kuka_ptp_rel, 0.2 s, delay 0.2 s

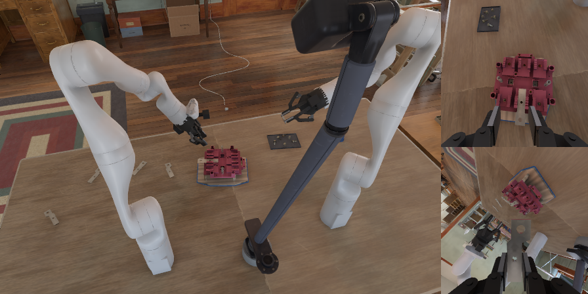R joints -45 26 -18 118 -47 80 3, 368 -239 281, -1 89 -45, -77 -29 -57, 19. L joints -15 24 -36 113 -23 40 99, 421 95 198, 0 -50 -87, -99 14 -8, 38. Camera -408 223 989, 68 -17 -71, -25 -97 -1

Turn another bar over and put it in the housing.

R: PTP_REL {A1 3.26, A2 2.35, A3 -3.17, A4 0.12, A5 -6.77, A6 -1.03, A7 -8.43}
R: GRIP(14.6)
L: PTP_REL {A1 -9.22, A2 5.62, A3 -6.78, A4 1.52, A5 -8.57, A6 1.35, A7 9.54}
